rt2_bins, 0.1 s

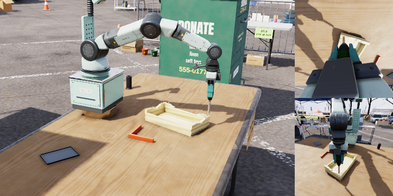R 623 64 190, 0 0 -100, 16 -99 0, 33. Camera 987 -1631 770, -37 87 -34, 92 39 2

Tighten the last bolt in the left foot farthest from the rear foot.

0 128 128 128 128 128 128 255
